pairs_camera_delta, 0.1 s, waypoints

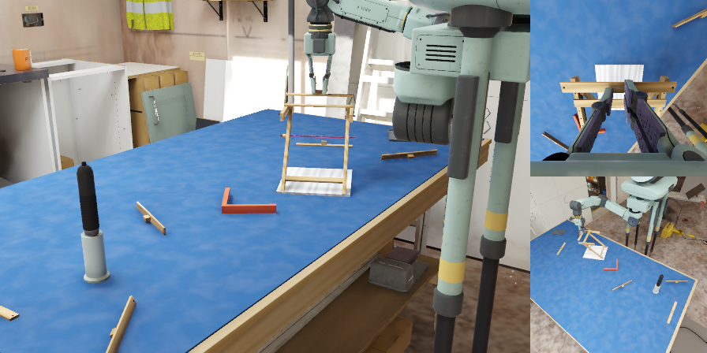R 152 -251 1635, 1 95 31, 99 4 -16, 17. Base. Camera 529, -1 -95 -32

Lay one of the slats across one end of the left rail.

position x=+1 y=+6 z=+1 grip=-3 | base forward=+0 left=+0 turn_left=+0.0
